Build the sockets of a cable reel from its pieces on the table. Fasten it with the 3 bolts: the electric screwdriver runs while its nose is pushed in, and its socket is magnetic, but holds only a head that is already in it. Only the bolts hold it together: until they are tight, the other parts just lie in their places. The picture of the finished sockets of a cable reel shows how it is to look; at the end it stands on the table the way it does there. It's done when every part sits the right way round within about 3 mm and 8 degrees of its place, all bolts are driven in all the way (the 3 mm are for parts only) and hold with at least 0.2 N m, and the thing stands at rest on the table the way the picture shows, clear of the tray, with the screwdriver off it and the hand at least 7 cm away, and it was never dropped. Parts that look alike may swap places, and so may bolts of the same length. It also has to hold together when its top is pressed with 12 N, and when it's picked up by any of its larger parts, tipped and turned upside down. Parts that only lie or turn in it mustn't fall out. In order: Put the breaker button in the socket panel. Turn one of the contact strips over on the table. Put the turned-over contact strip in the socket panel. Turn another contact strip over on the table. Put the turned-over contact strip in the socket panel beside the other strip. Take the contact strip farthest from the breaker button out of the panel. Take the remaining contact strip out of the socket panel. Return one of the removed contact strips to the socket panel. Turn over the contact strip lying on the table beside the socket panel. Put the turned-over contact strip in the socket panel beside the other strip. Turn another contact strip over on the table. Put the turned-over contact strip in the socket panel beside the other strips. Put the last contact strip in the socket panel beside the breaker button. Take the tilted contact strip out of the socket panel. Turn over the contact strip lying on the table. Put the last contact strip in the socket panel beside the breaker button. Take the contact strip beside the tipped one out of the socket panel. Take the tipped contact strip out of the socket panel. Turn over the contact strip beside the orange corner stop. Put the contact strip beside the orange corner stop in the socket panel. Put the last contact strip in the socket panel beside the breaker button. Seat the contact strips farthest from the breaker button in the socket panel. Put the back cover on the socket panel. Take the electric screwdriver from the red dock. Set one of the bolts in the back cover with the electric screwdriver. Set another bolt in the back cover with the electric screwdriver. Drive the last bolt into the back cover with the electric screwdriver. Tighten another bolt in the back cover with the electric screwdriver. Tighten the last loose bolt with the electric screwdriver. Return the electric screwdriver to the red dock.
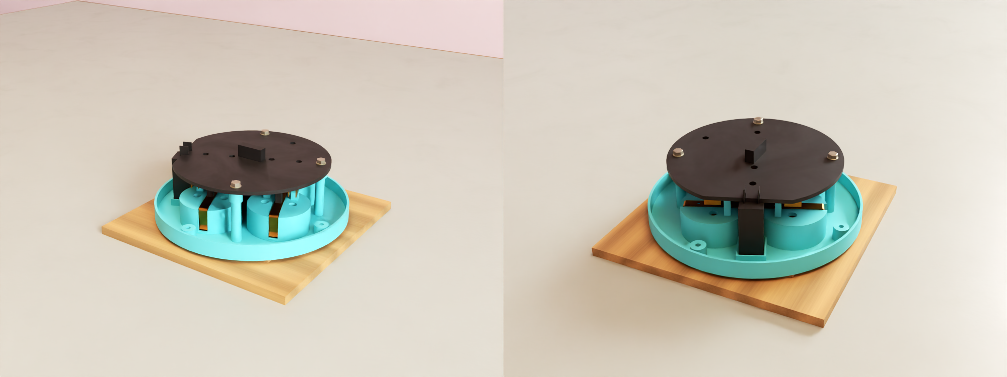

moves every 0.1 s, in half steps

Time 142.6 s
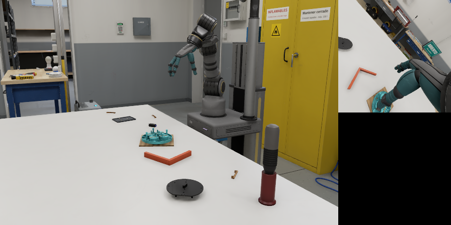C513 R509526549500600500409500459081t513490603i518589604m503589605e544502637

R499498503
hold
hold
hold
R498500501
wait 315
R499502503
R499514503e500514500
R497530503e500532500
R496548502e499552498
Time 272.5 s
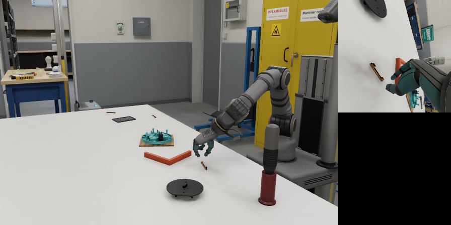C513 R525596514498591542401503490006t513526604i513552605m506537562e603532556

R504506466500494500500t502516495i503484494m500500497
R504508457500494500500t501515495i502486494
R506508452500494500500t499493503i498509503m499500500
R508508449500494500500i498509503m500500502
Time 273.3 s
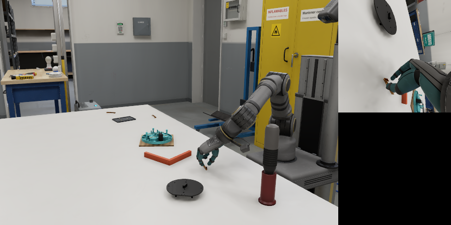C513 R527600501496590543401503484005t513527604i513551605m505537562e601537549

R498516496
hold
hold
hold
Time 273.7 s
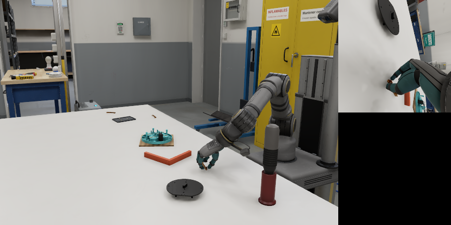C513 R527602501496590543401503484005t513527605i513551605m505537562e600538548

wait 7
R499500503
hold
hold
R500502500
hold
hold
hold
hold
hold
hold
Ri500501501
hold
hold
R499502503
hold
hold
hold
Ri500502500
hold
hold
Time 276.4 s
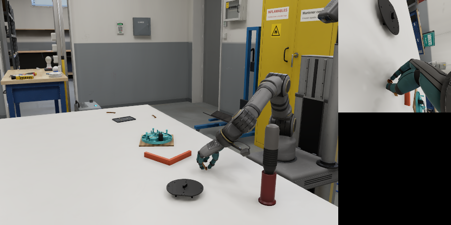C513 R527602501495590543401503484005t513527605i513552605m505537562e600538548

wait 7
R498502501t500502500i500499500
Rt500505499i500496499
R496502502t501507498i501493498m500500497
Rt500506498i501493498
Rt500504499
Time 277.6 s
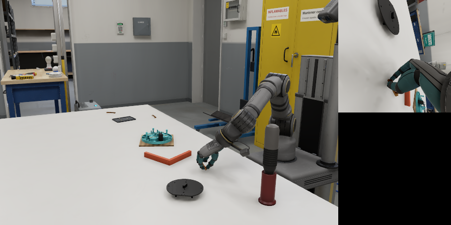C513 R526602501496590543401503484000t513532603i514548604m505537560e600538548

Rm500500497
hold
Rm500500497
hold
Rm500500498
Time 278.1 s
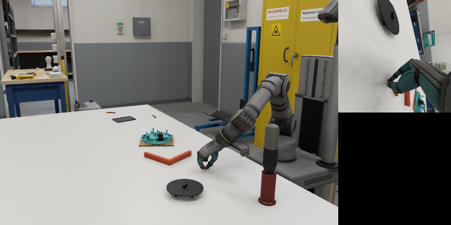C513 R526602501496590543401503484000t513532603i514548604m506537555e600538548

Rt501503499m500500498
hold
hold
Rt500503499
Ri501496499
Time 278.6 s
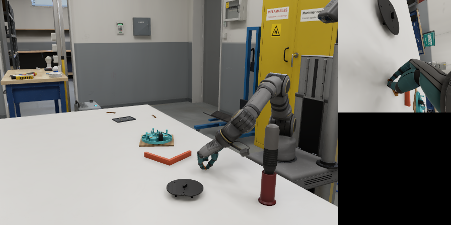C513 R526602501496590543401503484000t513533603i514548604m506537554e600538548

hold
hold
hold
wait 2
R500498500497500499500
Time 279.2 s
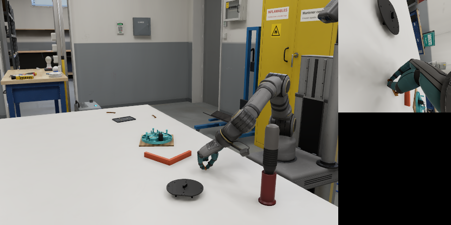C513 R526602501496590543401503484000t513533603i514548605m506537554e600538548

R501490502488500498500
R499478503477498496500
R499458507460498492500i500496499
R499446509448498489500
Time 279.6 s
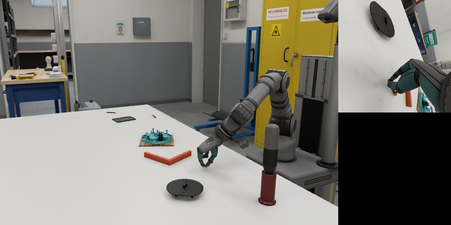C513 R526599500498596529402503483000t513532603i514547605m506537554e601535552

R501442513434500486500t500504499
R500450515427500484500
R499462513424500483500
R496476512422500484500t501504499i501495499
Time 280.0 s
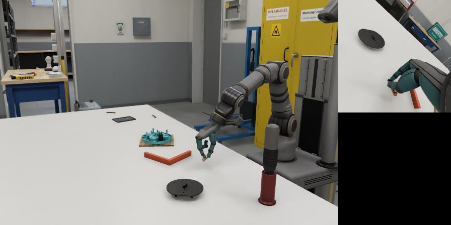C513 R527591501507599489402505481000t513533604i514547605m506537554e605527565

R497486510422500484500
R498492512422500484500t501505499i501495498
R496496510425500485500
R494498511428500486500
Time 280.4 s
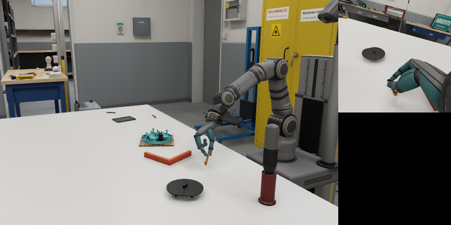C513 R527590501517584448403505478000t513532604i514546605m506537554e607525574

R493502509435500488500e479502539
R495504509442502491500
R496506506458502493500
R497510503475502497500
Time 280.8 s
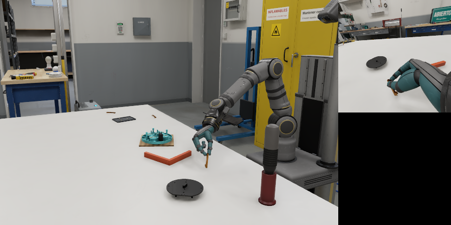C513 R527590501520564425403504477000t513533604i514547605m506537554e603525580

R498512501488500498500
R498514501
R498508505
R497504514
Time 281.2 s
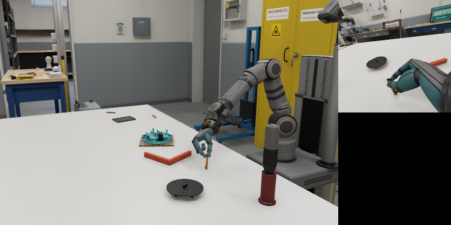C513 R527592502520561424403504477000t514533604i514546604m506537554e601526580

R496502523
R497502529
R497502529504500500500
R495502530513500501500
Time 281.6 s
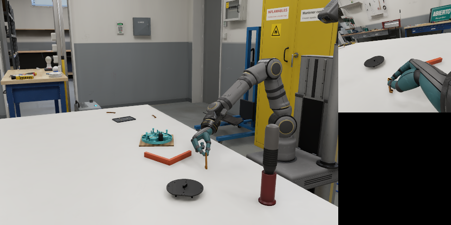C513 R526592506520562424403504477000t514535603i514544604m506537554e602525581

R495502530520500502500i500498500
R495504530523500504500
R494508528526500505500
R493512525526500505500t499503499i500497499
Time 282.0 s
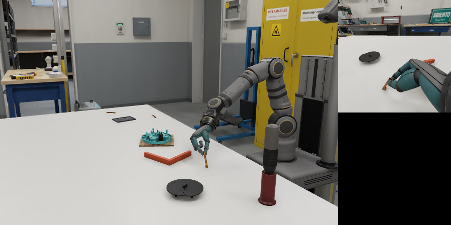C513 R525594511519572433403505478000t514535603i514544604m506537554e605525581

R493514520526500505500t500503499
R494516517526500505500
R497518514526500505500
R497520514525500503500
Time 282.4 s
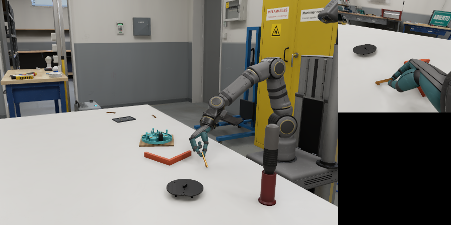C513 R525597515517581445403505478000t513536603i514544604m506537554e606525580

R498522512523500504500
R496524512523500504500
R499524509520502507500
R501520508515504511500
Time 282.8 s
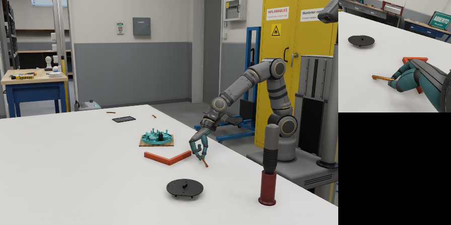C513 R524601517514588455402505480000t513536603i514544604m506537554e605525579

R502516506509506511500
R499510503504504509500
Rt500501500i500499500
Rt500499500i500501500
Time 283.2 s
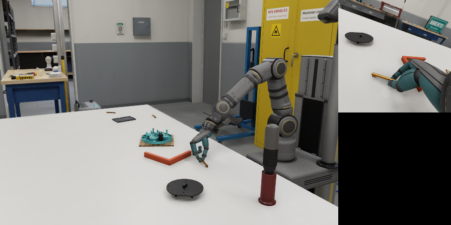C513 R524603517509590457402501482000t513535603i514544605m506537554e606525578

Ri500501500
R500500500t500498500i500502500
Rt500497500i500502500
Rt500496500i499503500
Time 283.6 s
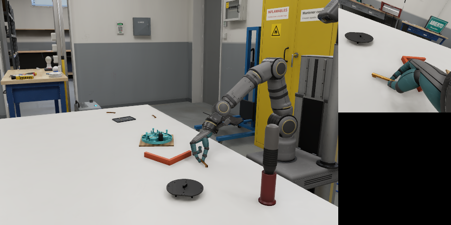C513 R524603517509590457402501482000t513533603i514546605m506537554e606525578

Rt500496500
hold
Rt500499500i500501500
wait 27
Rt500498501i500501501m500499508
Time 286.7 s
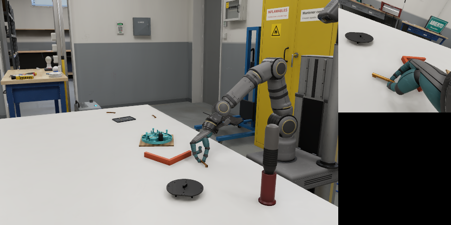C513 R524603517509590457402501482000t513530603i514548604m506537554e606525578

hold
Rt500503500i500497499m500500504
Rt500505499i500495498m500500498
hold
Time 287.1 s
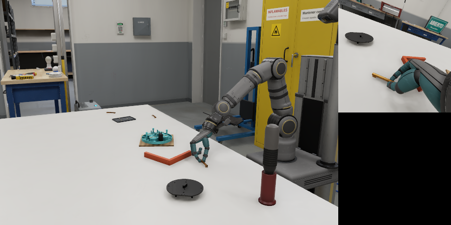C513 R524603517509590457402501482000t513531604i514546604m506536559e606525578

Rm500500497
Rm500500497
hold
Rm500500498
Rt500504499m500501498
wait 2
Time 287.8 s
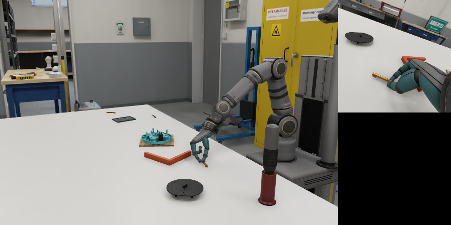C513 R524603517509590457402501482000t513532604i514546604m506537555e606525578

hold
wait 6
R497492499
R497476499
R497452499
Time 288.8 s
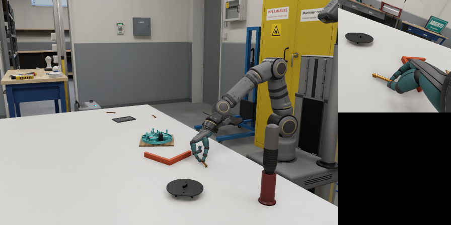C513 R524602517509590457402501482000t513532604i514546604m506537554e607524578

R497428499
R499416498
R499412498
R498424501
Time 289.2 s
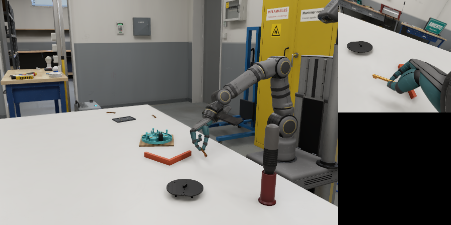C513 R524589517509590457402501482000t513532604i514546604m506537554e611523579

R501444502
R502466504
hold
R499492503
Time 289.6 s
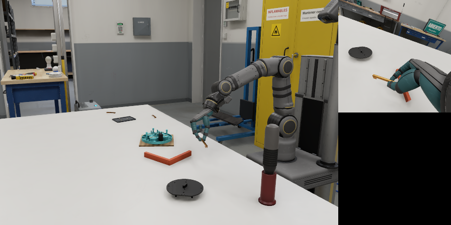C513 R524582517509590457402501482000t513532604i514546604m506537554e614523580

hold
hold
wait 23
Rt501504499
R499500503
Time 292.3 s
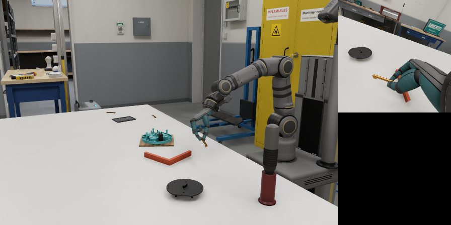C513 R524581517509590457402501482000t513532604i514546604m506537554e614523580

R493502514500506500500
R484502530500516500500
R474500552502528499500
R465500573502540499500
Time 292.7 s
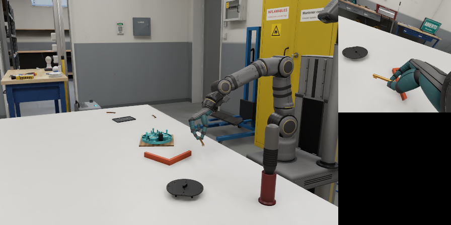C513 R522582521505590457401501489000t514532604i514546604m506537554e614523580

R455500592504550498500
R448502605504556500500
R441502615504560500500
R439502615505562502500
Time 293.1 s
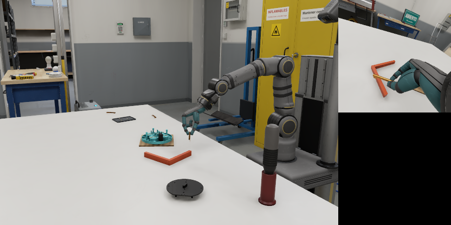C513 R514582537493591459402501519000t514532604i514546604m506537554e615523581

R437502616504562500500
R436502614504562500500
R437502610504562500500
R438502607505564502500
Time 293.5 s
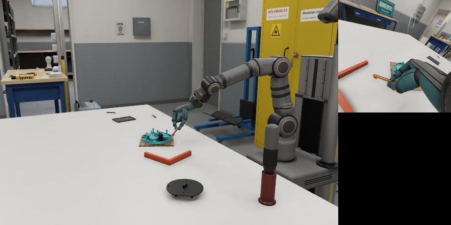C513 R503582556480592465414501552000t514532604i514546604m506537554e610523581

R440500607505564502500
R442498608507564501500t500503499
R441498610506562500500
R443500609506560500500
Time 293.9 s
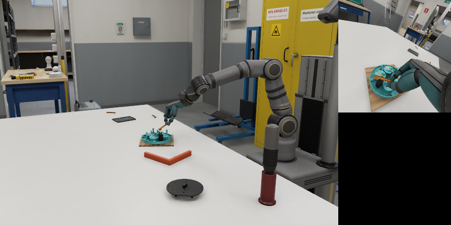C513 R493582575469592478439498579000t514532604i514546604m506537554e601526580

R445508598504554500500
R452516578504546500500
R466524550503532501500
R482528525503518501500e470516501
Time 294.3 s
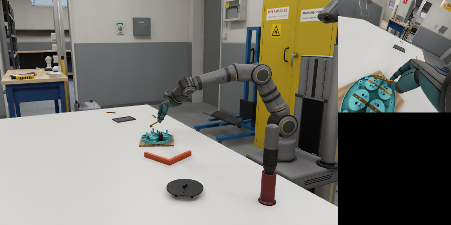C513 R484584589464593489463497593000t514532604i514546604m506537554e590531579

R494520507501508502500
R499512503
hold
hold
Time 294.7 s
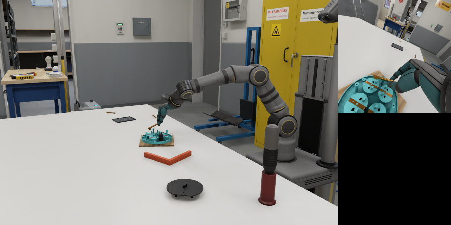C513 R484587591463593491466496594000t514532604i514546604m506537554e589532579

hold
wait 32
R500504500498498505500
R503512501493496516500
R503520503490494523500
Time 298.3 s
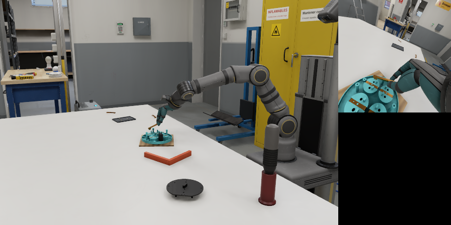C513 R484588590461591489465496594000t514532604i514546604m506537554e590531579

R505522502486494525500
R503522501
R503518501495498504500t499504499
R500512500500498496500
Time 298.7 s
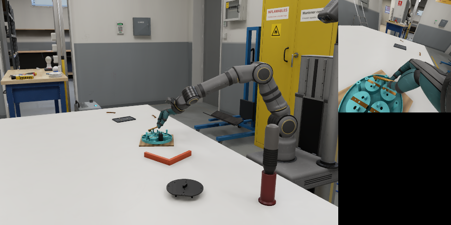C513 R484591590452586483463498593000t513532604i514546604m506537554e593529580

hold
hold
Rt501504498
hold
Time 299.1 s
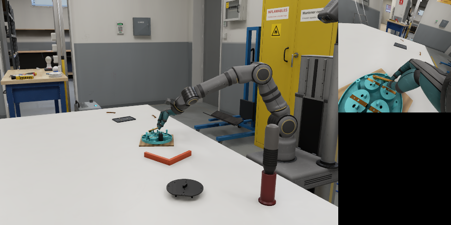C513 R484592591454587483463498593000t513533604i514547604m506537554e592530580

hold
hold
hold
hold
